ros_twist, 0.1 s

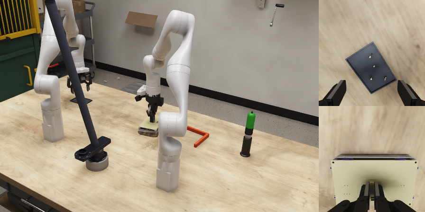R 408 -29 65, 0 1 -100, 97 23 0, 7. L 441 512 72, 0 0 -100, -87 50 0, 85. Camera -912 -861 917, 77 46 -45, 52 -85 2

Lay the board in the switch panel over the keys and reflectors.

right_twist: {linear: {x: 0.000, y: 0.000, z: 0.000}, angular: {x: 0.00, y: 0.00, z: 0.00}}
right_gripper: {position: 0.000}
left_twist: {linear: {x: 0.000, y: 0.000, z: 0.000}, angular: {x: 0.00, y: 0.00, z: 0.00}}
left_gripper: {position: 0.085}
